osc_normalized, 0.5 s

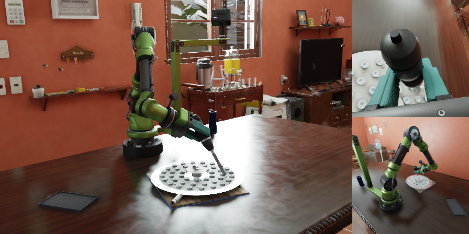R 386 -6 914, 23 83 -50, 79 15 60, 36. Camera 1256 -786 1228, -77 60 -21, 62 79 -3

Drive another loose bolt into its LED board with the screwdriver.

[0.016, 0.002, -0.027, 0.000, 0.000, 0.000, 0.43]
